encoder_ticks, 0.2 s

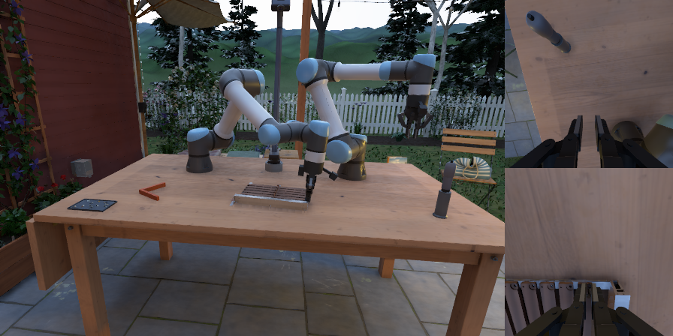R joints 44 42 77 115 93 141, 489 159 44, -2 -8 -100, 99 -12 -1, 6. L joints -54 -28 119 91 90 -61, 338 573 290, -1 0 -100, -13 -99 0, 18. Camera 1563 51 470, -95 -11 -28, -11 99 1
2546,2526,2921,3353,3106,3649,6,1436,1725,3405,3082,3073,1351,18

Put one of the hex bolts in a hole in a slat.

2547,2530,2921,3355,3106,3650,0,1437,1725,3405,3082,3073,1351,18
